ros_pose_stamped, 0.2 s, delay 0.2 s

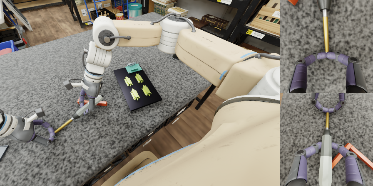R 425 -11 45, -3 53 -84, 100 1 -3, 20, tips 0 -18 146, 0 18 145. L 426 127 -1, 1 -31 -95, -100 0 -1, 0, tips 0 7 129, 0 -6 130. Base. Head -37 52. Camera 98 -45 463, 49 -37 -79, -60 -80 0
right_pose: {position: {x: 0.4250, y: -0.0113, z: 0.0451}, orientation: {x: -0.678, y: -0.680, z: -0.186, w: 0.207}}
right_gripper: {position: 0.0197}
right_thumb: {thumb_x: 0.0000, thumb_y: -0.0180, thumb_z: 0.1456}
right_index: {index_x: 0.0000, index_y: 0.0183, index_z: 0.1451}
left_pose: {position: {x: 0.4256, y: 0.1273, z: -0.0009}, orientation: {x: 0.699, y: -0.698, z: 0.113, w: 0.107}}
left_gripper: {position: 0.0000}
left_thumb: {thumb_x: 0.0000, thumb_y: 0.0070, thumb_z: 0.1294}
left_index: {index_x: 0.0000, index_y: -0.0063, index_z: 0.1302}
base: {forward: 0.0000, left: 0.0000, turn_left: 0.000}
head: {pan: -0.646, tilt: 0.907}

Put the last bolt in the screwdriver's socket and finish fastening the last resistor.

right_pose: {position: {x: 0.4254, y: -0.0031, z: 0.0444}, orientation: {x: -0.677, y: -0.681, z: -0.188, w: 0.208}}
right_gripper: {position: 0.0051}
right_thumb: {thumb_x: 0.0000, thumb_y: 0.0156, thumb_z: 0.1267}
right_index: {index_x: 0.0000, index_y: -0.0268, index_z: 0.1152}
left_pose: {position: {x: 0.4252, y: 0.1254, z: -0.0032}, orientation: {x: 0.698, y: -0.699, z: 0.114, w: 0.108}}
left_thumb: {thumb_x: 0.0000, thumb_y: -0.0002, thumb_z: 0.1255}
left_index: {index_x: 0.0000, index_y: 0.0080, index_z: 0.1193}
